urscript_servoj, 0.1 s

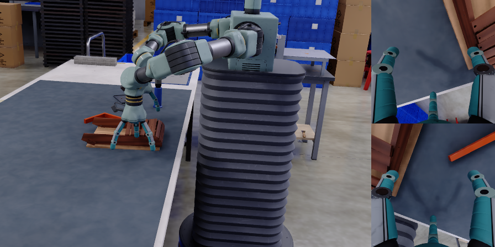R joints 83 18 -106 95 -124 86 -39, 475 -47 63, 1 0 -100, 7 -100 0, 142, tips 0 -82 146, 71 41 146, -71 41 147. L joints 89 59 -115 108 -121 77 -57, 435 339 63, -1 0 -100, 7 -100 0, 142, tips 0 82 147, 71 -41 147, -71 -41 146. Torso joints 375. Base. Camera 165 1772 652, 6 -94 -33, -100 -8 5
servoj([1.4510, 0.3138, -1.8520, 1.6648, -2.1672, 1.5067, -0.6819]) # right
rq_move(0) # right
set_thumb([0.000, -0.082, 0.146]) # right
set_index([0.071, 0.041, 0.146]) # right
set_middle([-0.071, 0.041, 0.147]) # right
servoj([1.5486, 1.0265, -2.0097, 1.8828, -2.1095, 1.3437, -0.9883]) # left
rq_move(0) # left
set_thumb([0.000, 0.082, 0.147]) # left
set_index([0.071, -0.041, 0.147]) # left
set_middle([-0.071, -0.041, 0.146]) # left
set_torso([0.375])
set_base([0.000, 0.000, 0.0000])

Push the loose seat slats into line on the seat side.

servoj([1.4503, 0.3047, -1.8510, 1.6509, -2.1644, 1.5057, -0.6871]) # right
servoj([1.5481, 1.0204, -2.0079, 1.8864, -2.1128, 1.3465, -0.9787]) # left
set_thumb([0.000, 0.083, 0.146]) # left
set_middle([-0.071, -0.041, 0.147]) # left
set_base([0.000, 0.000, 0.0003])
